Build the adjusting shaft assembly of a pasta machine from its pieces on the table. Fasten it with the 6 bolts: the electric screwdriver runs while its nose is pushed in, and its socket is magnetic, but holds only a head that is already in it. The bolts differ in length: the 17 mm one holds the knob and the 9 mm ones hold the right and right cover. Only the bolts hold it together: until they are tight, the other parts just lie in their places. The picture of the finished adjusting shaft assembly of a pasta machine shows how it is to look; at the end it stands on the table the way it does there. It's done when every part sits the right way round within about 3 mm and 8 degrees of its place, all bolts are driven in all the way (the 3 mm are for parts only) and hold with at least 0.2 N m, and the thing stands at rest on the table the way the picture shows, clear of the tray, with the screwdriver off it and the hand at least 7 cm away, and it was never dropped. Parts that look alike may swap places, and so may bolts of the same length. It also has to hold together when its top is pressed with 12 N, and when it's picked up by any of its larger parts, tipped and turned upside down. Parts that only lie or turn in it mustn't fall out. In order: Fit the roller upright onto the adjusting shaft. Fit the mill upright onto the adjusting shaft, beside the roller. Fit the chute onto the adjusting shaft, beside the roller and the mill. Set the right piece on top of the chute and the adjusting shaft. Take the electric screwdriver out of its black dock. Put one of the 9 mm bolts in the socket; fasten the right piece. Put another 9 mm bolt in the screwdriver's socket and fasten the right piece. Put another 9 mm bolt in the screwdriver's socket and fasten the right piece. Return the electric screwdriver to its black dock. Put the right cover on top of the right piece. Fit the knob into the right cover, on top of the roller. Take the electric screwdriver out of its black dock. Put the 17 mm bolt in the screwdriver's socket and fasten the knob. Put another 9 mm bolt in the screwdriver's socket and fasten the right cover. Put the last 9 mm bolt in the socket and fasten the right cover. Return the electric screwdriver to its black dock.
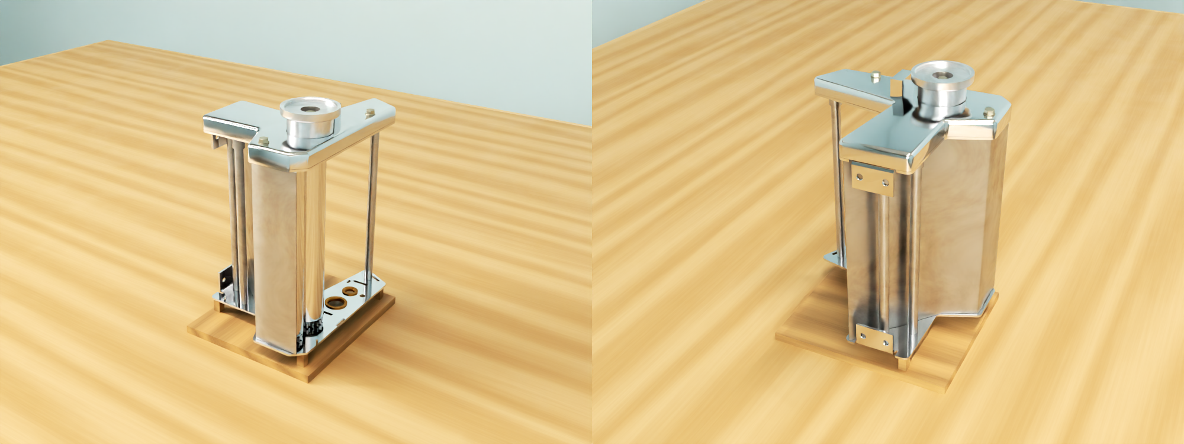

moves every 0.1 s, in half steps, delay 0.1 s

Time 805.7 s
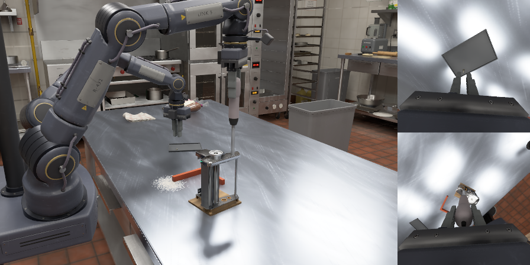C517 R524549489500600500467500406035e456502450 L476618612500600501588500452012e407527590

hold
hold
hold
hold
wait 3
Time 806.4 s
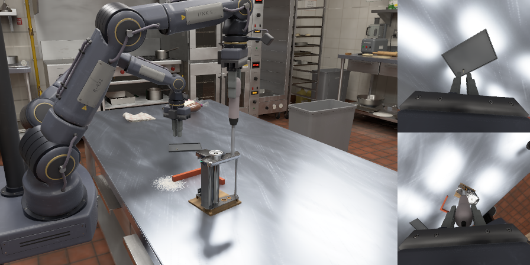C517 R524549489500600500467500406035e456502450 L476618612500600500588500452012e407527590

hold
hold
hold
hold
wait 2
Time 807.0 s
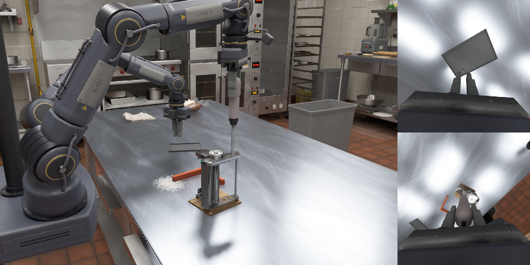C517 R524549489500600500467500406035e456502450 L476618612500600500588500452012e407527590

hold
hold
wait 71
L500502500
L500520498
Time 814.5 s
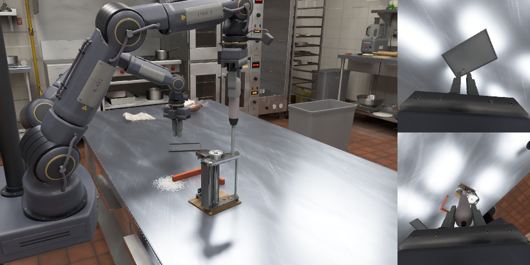C517 R524549489500600500467500406035e456502450 L476618612500600500588500452012e407527590

L498542498
L498556498
L500558498
L500548498500500500500
